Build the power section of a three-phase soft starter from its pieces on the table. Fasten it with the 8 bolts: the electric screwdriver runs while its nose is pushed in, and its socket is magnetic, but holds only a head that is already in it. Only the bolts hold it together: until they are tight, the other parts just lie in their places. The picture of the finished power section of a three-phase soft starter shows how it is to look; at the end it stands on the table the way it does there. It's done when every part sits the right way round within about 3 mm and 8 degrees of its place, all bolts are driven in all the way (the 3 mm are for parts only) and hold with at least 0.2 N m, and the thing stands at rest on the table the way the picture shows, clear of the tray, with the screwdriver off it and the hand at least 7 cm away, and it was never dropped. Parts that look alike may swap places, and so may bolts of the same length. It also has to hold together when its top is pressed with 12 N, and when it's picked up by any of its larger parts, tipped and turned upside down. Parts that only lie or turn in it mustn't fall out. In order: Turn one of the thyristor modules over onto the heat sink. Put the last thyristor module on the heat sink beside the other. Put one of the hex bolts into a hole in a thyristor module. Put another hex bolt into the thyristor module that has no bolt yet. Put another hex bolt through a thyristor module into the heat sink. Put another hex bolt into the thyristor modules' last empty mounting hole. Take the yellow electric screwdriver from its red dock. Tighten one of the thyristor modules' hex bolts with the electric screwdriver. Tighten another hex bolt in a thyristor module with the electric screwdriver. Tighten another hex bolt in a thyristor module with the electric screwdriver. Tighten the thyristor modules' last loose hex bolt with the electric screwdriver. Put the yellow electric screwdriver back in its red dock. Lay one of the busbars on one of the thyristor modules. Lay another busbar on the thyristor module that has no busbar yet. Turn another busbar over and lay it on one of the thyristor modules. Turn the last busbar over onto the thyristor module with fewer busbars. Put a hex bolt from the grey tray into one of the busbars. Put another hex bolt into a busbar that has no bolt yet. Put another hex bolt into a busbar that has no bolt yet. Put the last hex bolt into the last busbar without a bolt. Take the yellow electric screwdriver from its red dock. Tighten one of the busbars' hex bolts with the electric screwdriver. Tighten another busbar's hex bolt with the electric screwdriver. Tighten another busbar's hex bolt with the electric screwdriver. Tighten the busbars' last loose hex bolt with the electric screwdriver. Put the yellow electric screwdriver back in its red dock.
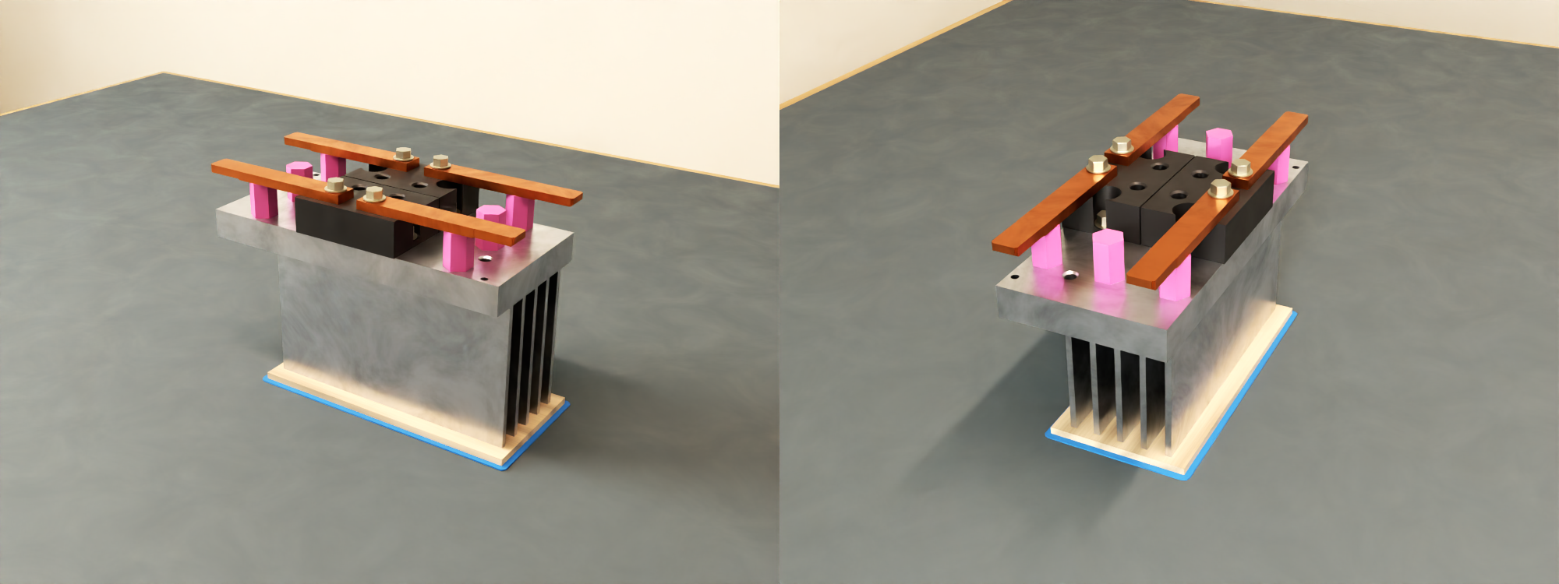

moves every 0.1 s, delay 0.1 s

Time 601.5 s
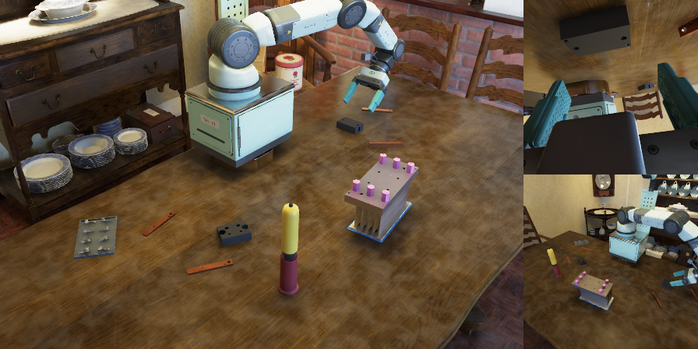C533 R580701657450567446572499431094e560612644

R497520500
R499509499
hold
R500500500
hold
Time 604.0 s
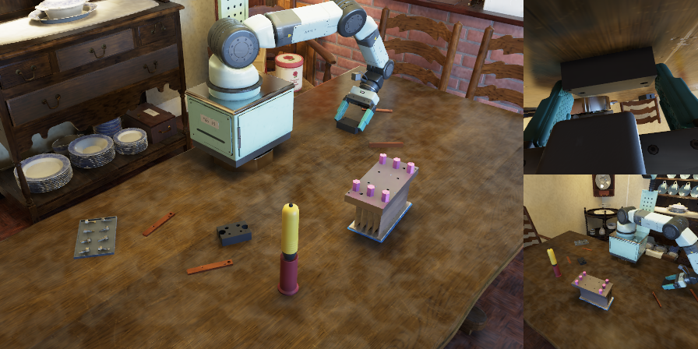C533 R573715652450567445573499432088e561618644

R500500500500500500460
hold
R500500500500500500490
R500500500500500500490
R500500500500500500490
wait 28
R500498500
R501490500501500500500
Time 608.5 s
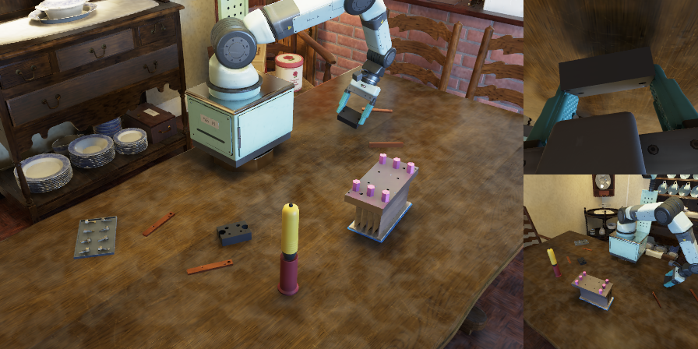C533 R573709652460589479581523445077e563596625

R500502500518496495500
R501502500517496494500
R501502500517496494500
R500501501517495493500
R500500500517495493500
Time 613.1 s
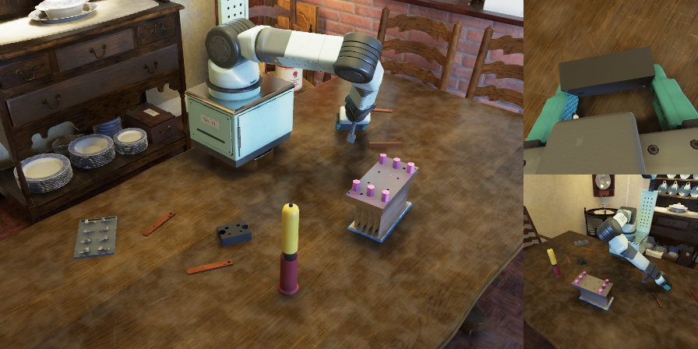C533 R575716653503571570600500495081e556618555

hold
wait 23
R500500500499500500500
R500501500496500500500
R499501501492500501500
R500501501486500501500
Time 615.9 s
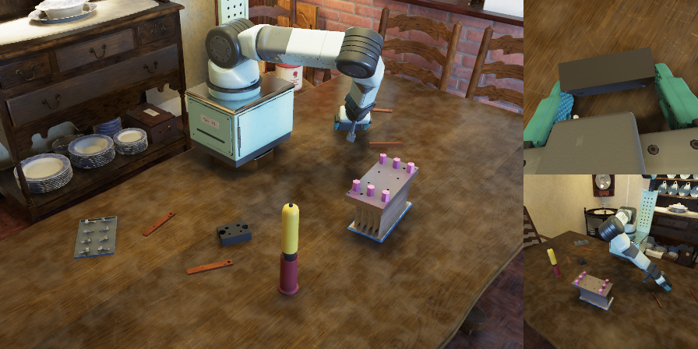C533 R575717653503574568600500495088e557616557

R500501501483500501500
R501501501481500500500
R501502500480500501500
R501501500480500501500
R500500500480500501500
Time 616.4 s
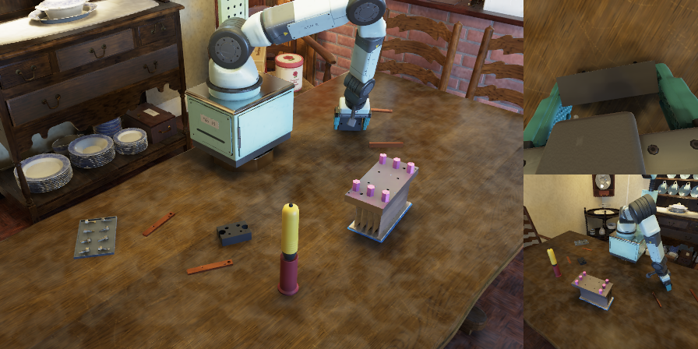C533 R575717653502591542600501495088e563592591

R500500500480500501500
R501500499480500501500
R500500500480499501500
R500500500480499500500
R499500500480500500500
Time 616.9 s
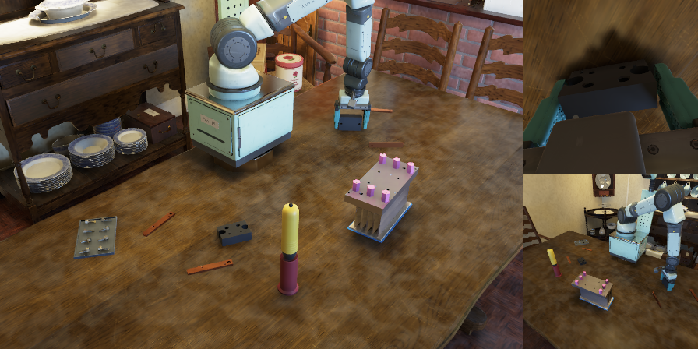C533 R575717653500600507600500495088e557582624

R499499500480500501500
R500500500480500501500
R500500500480500501500
R500499500480500501500
R500499500480500501500
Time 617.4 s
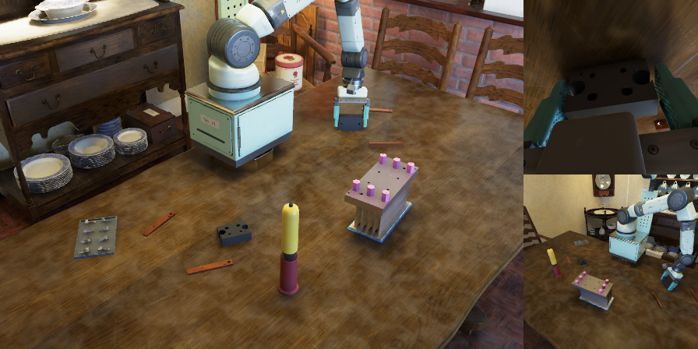C533 R575717653499596472600500495088e549585647

R500499501480500500500
R499500501480500501500
R499500501480500501500
R499499500481500501500
R499499501480500501500
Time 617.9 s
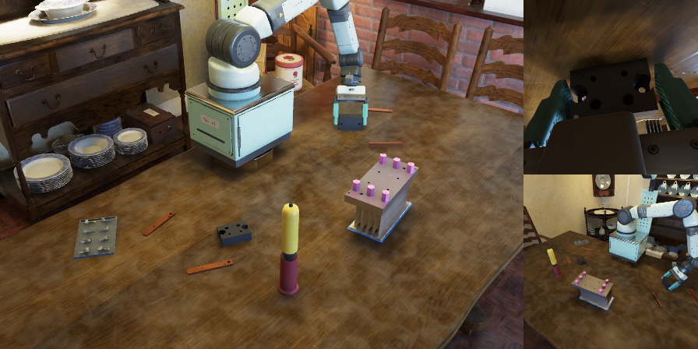C533 R575716653497580440600500495088e544597662

R500499501480500501500
R501498501481499501500
R501498501482499500500
R500499501485500500500
R500499501490500500500
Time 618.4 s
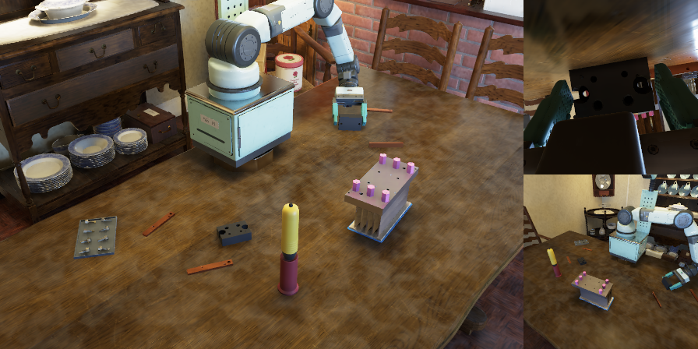C533 R575715654497556417600500496088e540615671

R501499500495500500500
R500500500
hold
R500500500500500500460
R500500500500500500460
R500500500500500500460
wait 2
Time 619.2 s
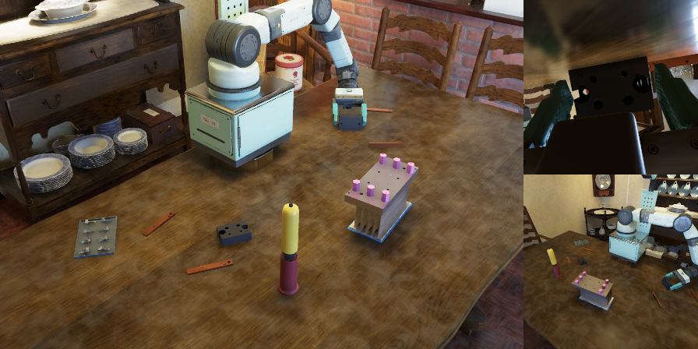C533 R575715654496550413600499495088e539621673

hold
R500500500500500500460
R500500500500500500490
R500500500500500500490
R500500500500500500490
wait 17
R500495500
R500486500
R502473497501501499500
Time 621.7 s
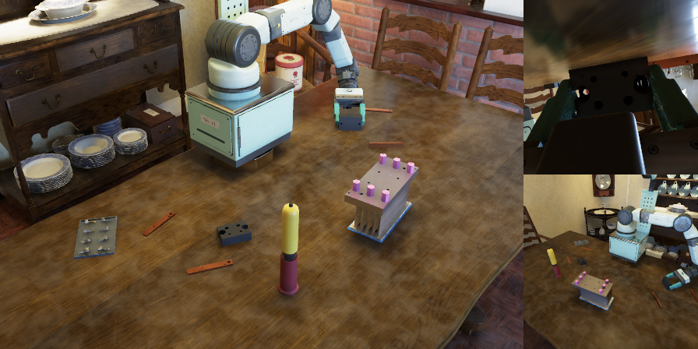C533 R575714654496550413600500495077e539620673

R504462492502503498500
R508459485504506496500
R512463477507509493500
R514469471509512490500
R515475468510513489500
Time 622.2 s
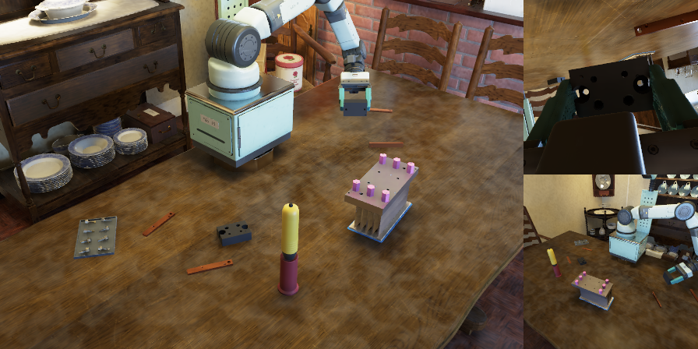C533 R578697648493556417599494488077e540601667

R515480467509513489500
R514483467509513490500
R512485467509513489500
R511486466508513489500
R510487465508514489500e500476476
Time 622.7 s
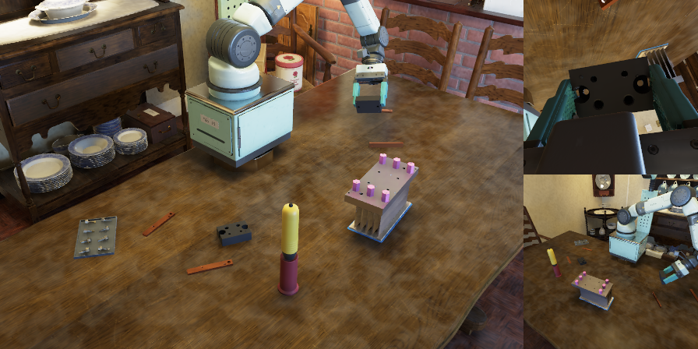C533 R585687631488571431590479463077e543582653

R510488465508514489500
R510489464508514488500
R509489463507514489500
R507490464507514489500
R506490464507514488500
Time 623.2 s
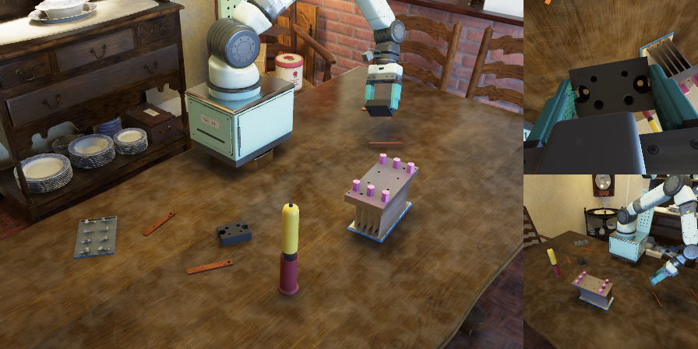C533 R590681612488582445572469438077e544571639

R506491463506513488500
R505491463506514488500
R503492464506514489500
R502491463506514489500
R502492463506514488500
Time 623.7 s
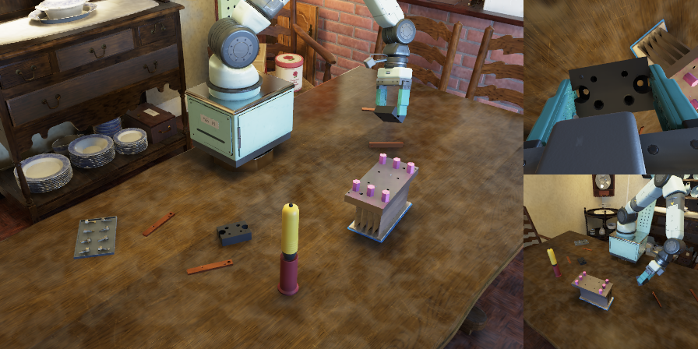C533 R593676593494590457547465419077e542563626

R501492462506514488500
R500492462505514488500
R500492462505514488500
R500493464505514488500
R499494464505515488500
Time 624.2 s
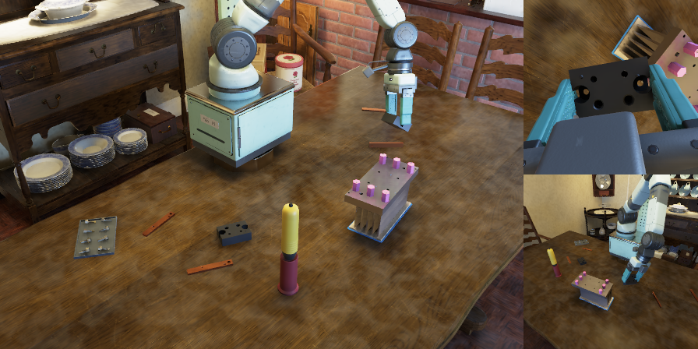C533 R593672574504594467517467407077e539557612

R497494465505514488500
R495494463504514488500
R494494462504514488500
R493496461504515488500
R492497462504515488500
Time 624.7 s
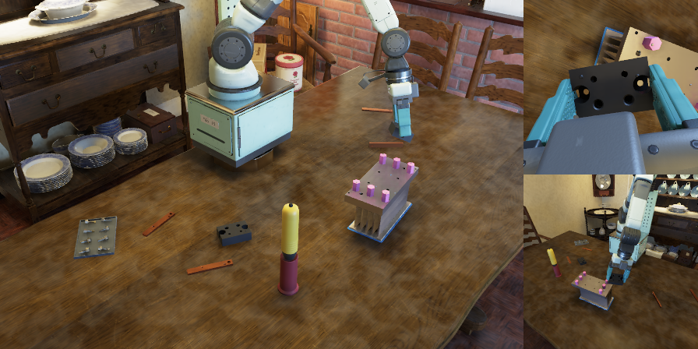C533 R592670554517595473486475404077e535553598

R491498462504514487500
R490499463504514487500
R489501462504514487500
R489504463503514487500
R488507464503514488500
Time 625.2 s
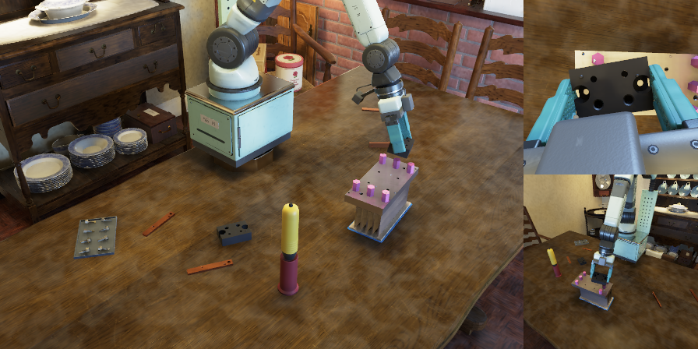C533 R587669535531591473457489411077e528551581

R489515470503511490500
R492525481502507493500
R495529491501504496500
R498525498
R499517500
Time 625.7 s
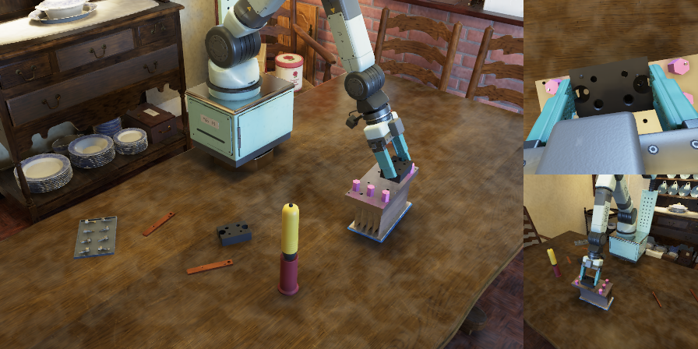C533 R582679522540587471441500419077e525557562

R500507500
hold
hold
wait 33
R500501500
R500503500
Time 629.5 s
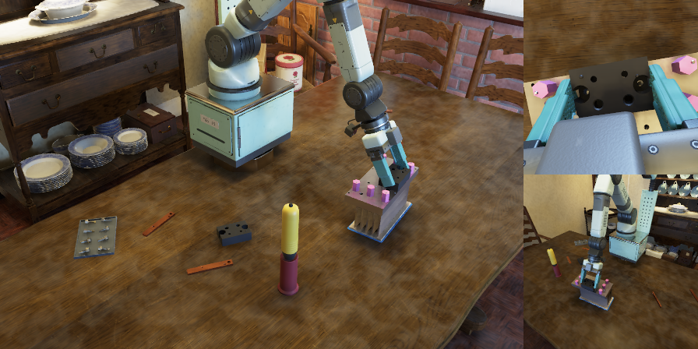C533 R582683522540587471441500419077e527560560

R500504501
R499504500
R499503500
R500502500
R500503500
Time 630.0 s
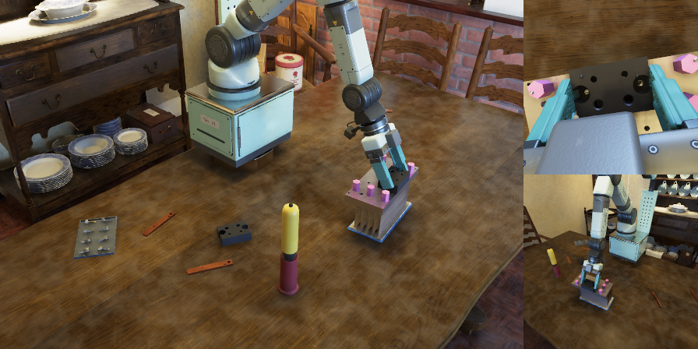C533 R582685522540587471441500419077e527561559

R500504500
R500504499
R500500500
hold
hold
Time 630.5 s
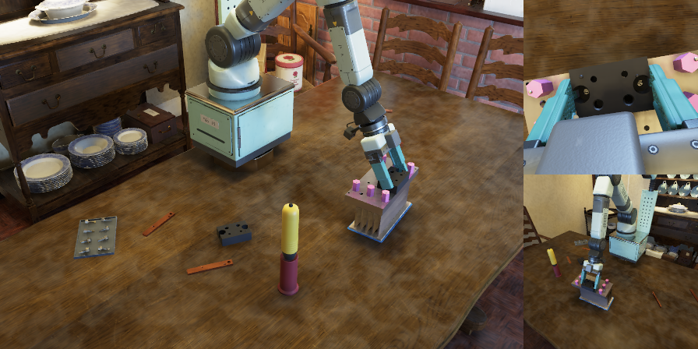C533 R582685522540587471441500419077e527561559

hold
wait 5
R500500500500500500514
R500500500500500500509
hold
hold
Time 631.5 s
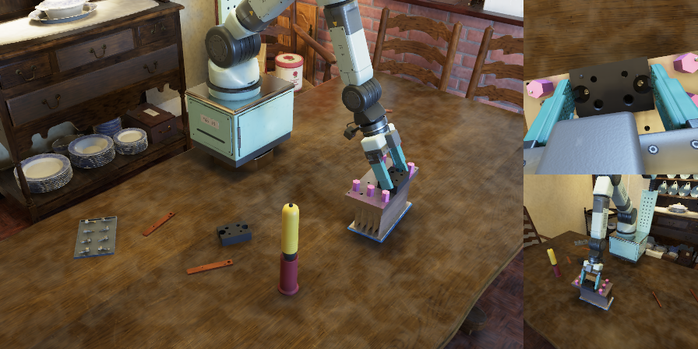C533 R582685522540587471441500419086e527561559

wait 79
R500499500
R499491500
R496482500500499501500
R488478499498495504500
R480480497495491507500
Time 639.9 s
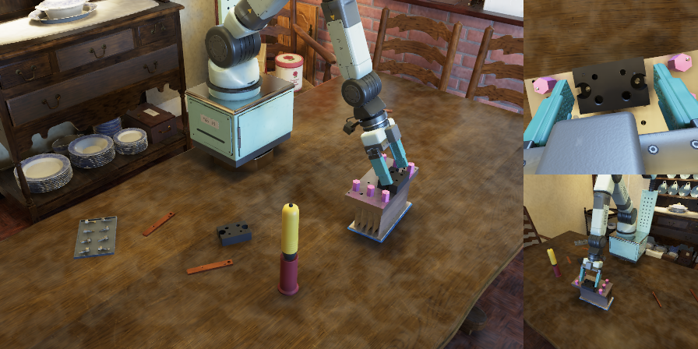C533 R580680522540587471442499419086e525558561

R476489495494487509500
R475499492494485510500
R474505492494485510500
R474505492494485510500
R473506492495484510500
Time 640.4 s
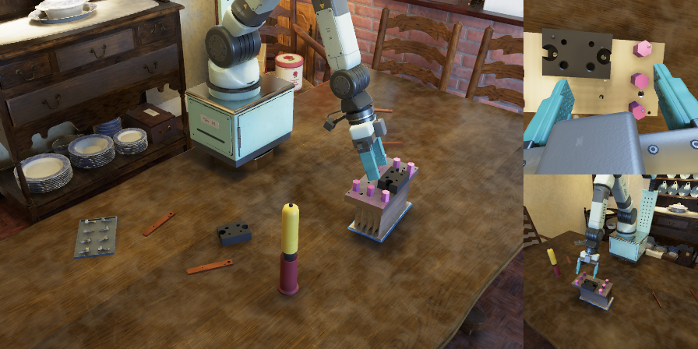C533 R568677519533590470465482408086e520553563

R474506492495483510500
R475506493496484510500
R475506494496484510500
R473507494496484510500
R473507494497483510506
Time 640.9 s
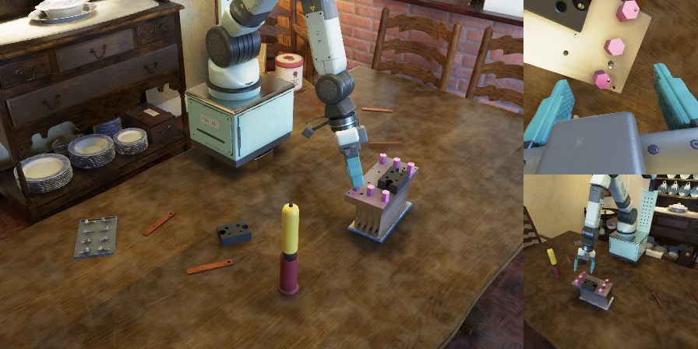C533 R554680515525593471498471404086e516553560

R474506494498483510500
R475505495498483509500
R474506496498483509500
R473506496498483509500
R473506496499482509500
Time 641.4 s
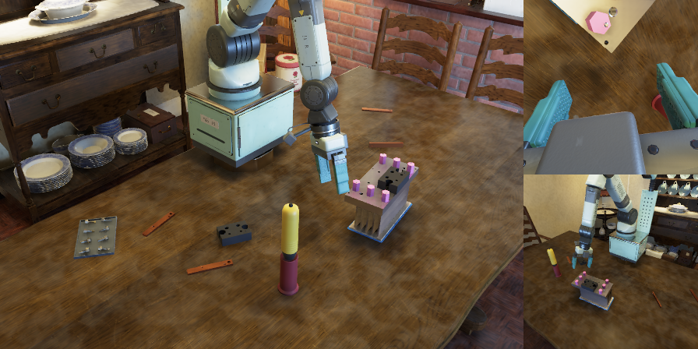C533 R540684512518595474532470410092e511554556

R474505496499483508500
R473505496500482508500
R474505496500482508500
R473506497501482508500
R474506498501482507500
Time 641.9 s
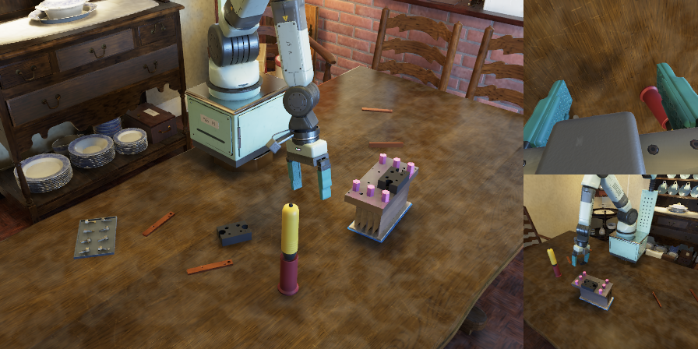C533 R528686510512597478561475425092e503554550

R474505498501483506500
R474505498501482506500
R474506498502481506500
R474506499502481506500
R474506499502482506500
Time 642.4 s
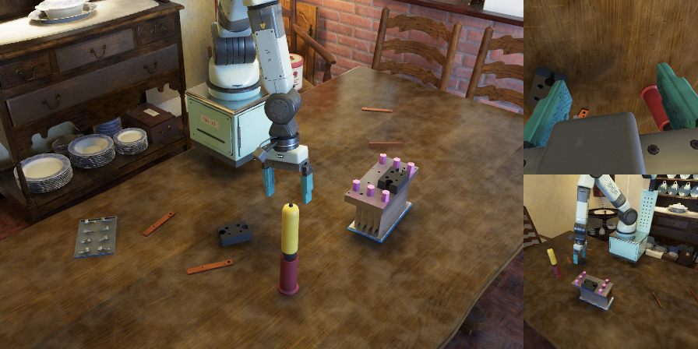C533 R513689509506598484587487452092e491556544

R474507500502482505500
R474507500503481504500
R475506501503481504500
R476505500503482504500
R476505500503482503500
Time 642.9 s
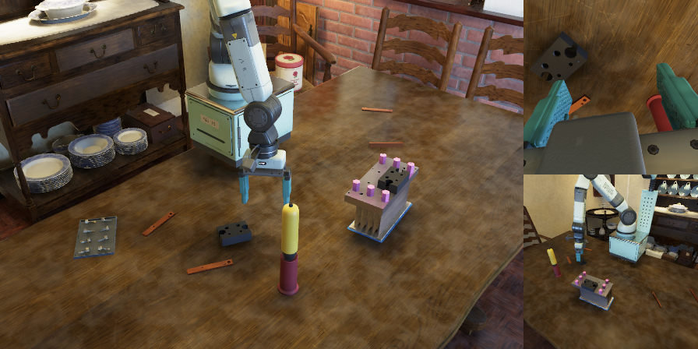C533 R499693509502599490599496484092e476559539

R475505500503481503500
R475505501504481502500
R474507501504481502500
R475510501504482501500
R479518501503483501500
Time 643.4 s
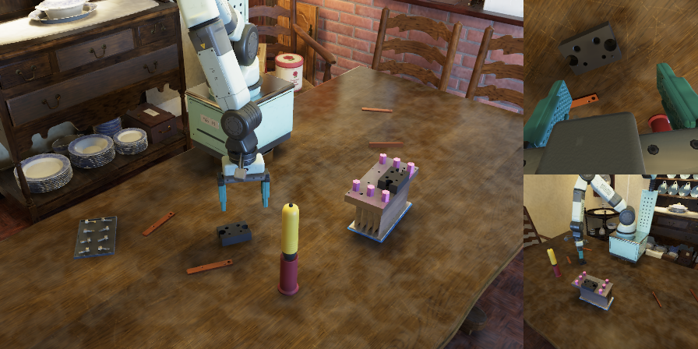C533 R486696509500600497598500518092e459564537

R482526501503486501500
R490527501502492500500
R496523500
R500514500
hold
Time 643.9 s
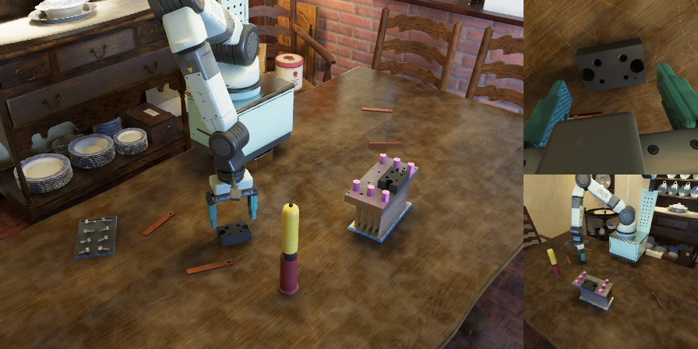C533 R480708510500600501594500534092e453574531

hold
hold
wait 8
R500502500500500500496
R500507500
R501513500
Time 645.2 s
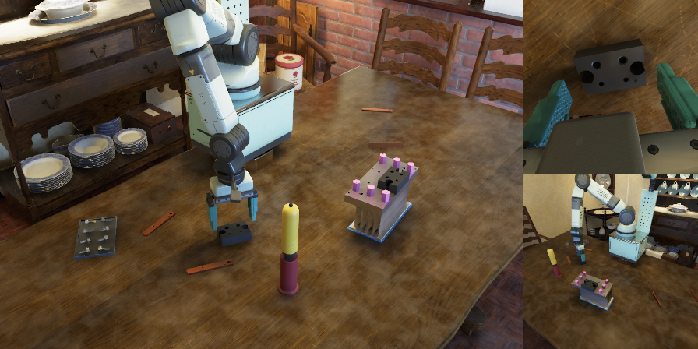C533 R480708510500600501594500534092e454575530

R501517500499500500500
R501519500
R500517500
R499514500
hold
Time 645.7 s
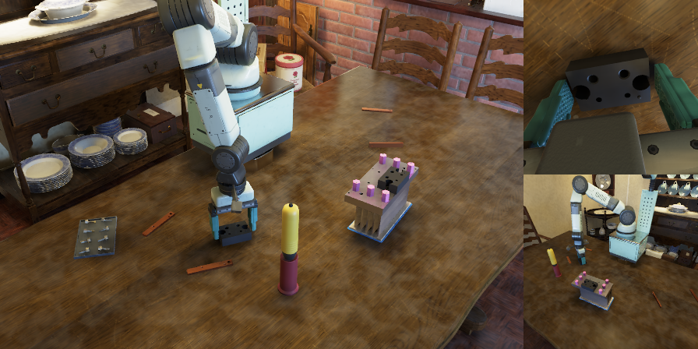C533 R480717510500600500594500534088e460581525

R500502500
R500500500
R500500500500499500460
R500500500500499500460
R500500500500500500460
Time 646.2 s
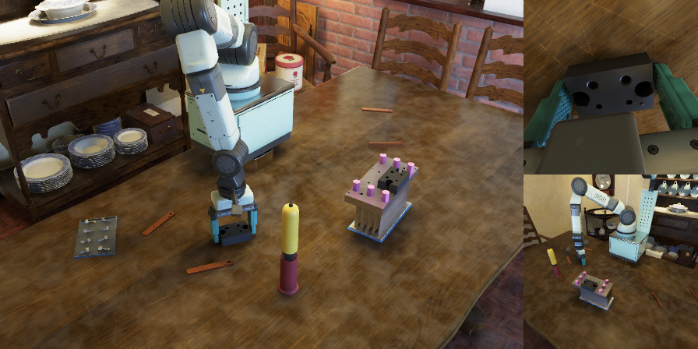C533 R480719510500600500594500535084e461582524

R500500500500500500490
R500500500500500500490
R500500500500500500490
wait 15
R500499500
R500492500
R500481500500501500500
R504468500500504500500
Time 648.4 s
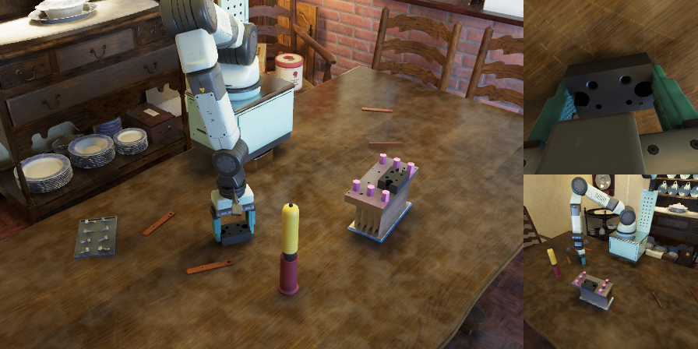C533 R480718510500600500594500535077e460581525

R510458500500508500500
R516457500501513500500
R520464501501517500500
R523472501500519500500
R525476501500519500500
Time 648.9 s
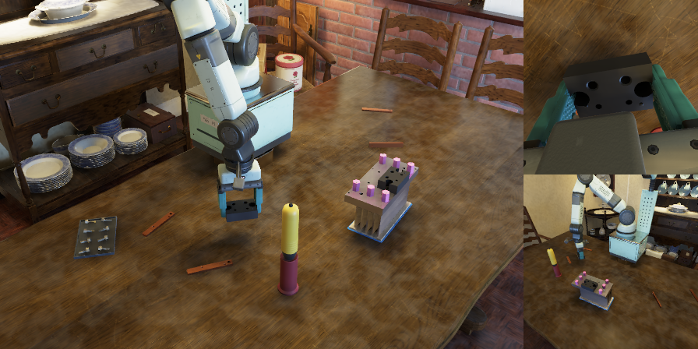C533 R486699510500600500599500517077e458567535

R525480501500519500500
R524482502500519500500
R523484503500519500500
R523485503500519500500
R523486503500520500500
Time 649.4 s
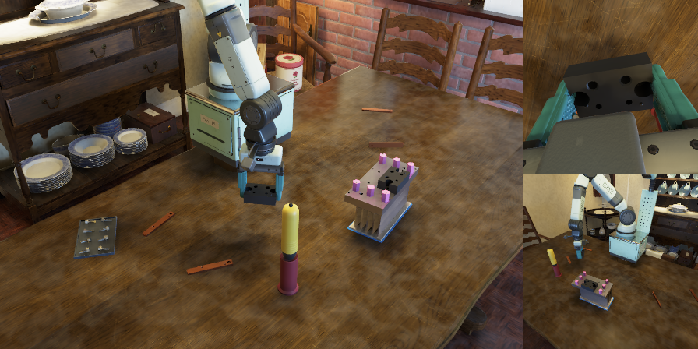C533 R498688511500600500598500482077e467560540

R524487504500520500500
R524489504500519500500
R525490504501519499500
R524490505501520499500
R524490505500519500500
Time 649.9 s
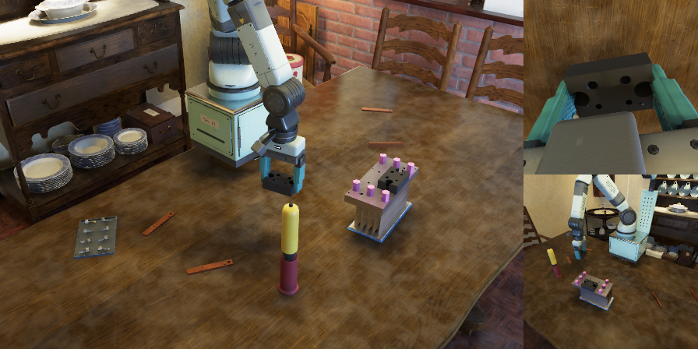C533 R511682513500600500586500449077e477555544

R525491505500519500500
R525492504500519500500
R524492504500520500500
R524491505500520500500
R523492506500519500500
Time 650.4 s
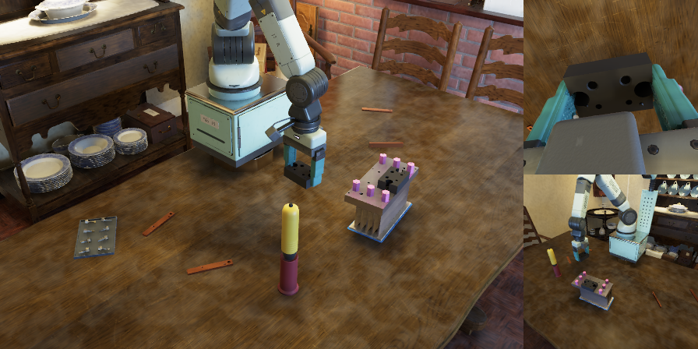C533 R524677515500600500563500422077e487553547

R523492507500519500500
R524492507500519500500
R524492507500519500500
R523493507500519500500
R524493507500519500500
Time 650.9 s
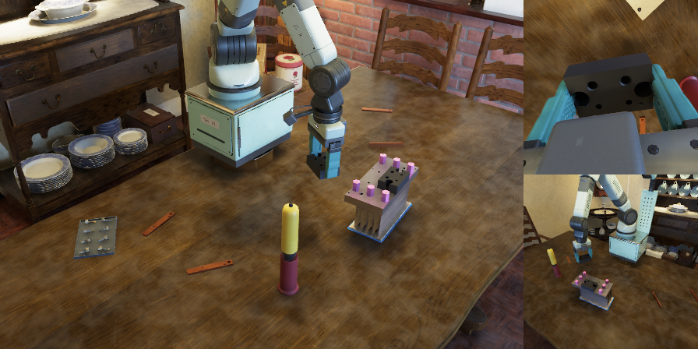C533 R535673519500600500535500406077e495551551

R523494507500519500500
R525494507500519500500
R524496508500519500500
R524497508500519500500
R523498509500520500500
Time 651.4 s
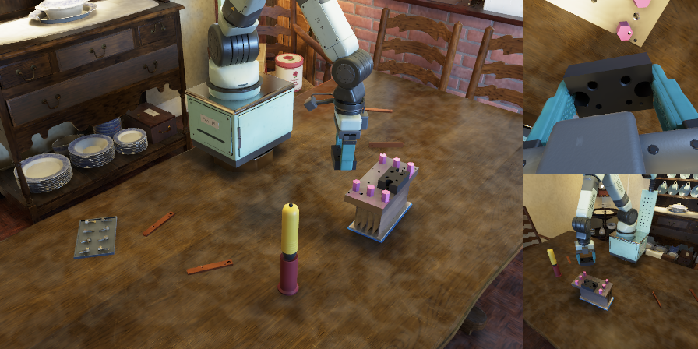C533 R549670523499600500497500400077e504551555

R522500509500519500500
R523501510500519500500
R523502509500519500500
R524506510500520499500
R523511509500519499500
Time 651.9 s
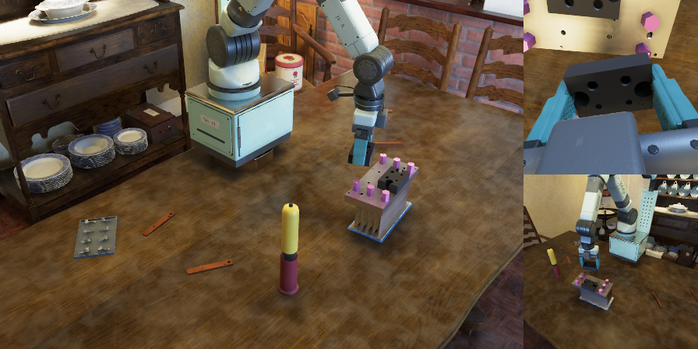C533 R560670527499600500466500406077e513553559

R517521508500515500500
R511529506500510500500e519517493
R505531503500505500500
R502525501
R500514501
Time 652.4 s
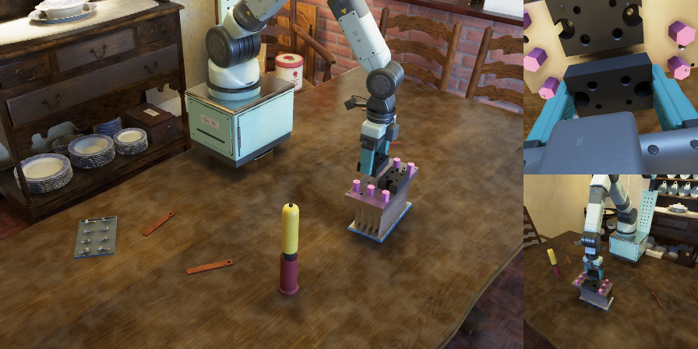C533 R569681531500600500441500419077e524560557

hold
R500500500
hold
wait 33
R501501499
R502502498
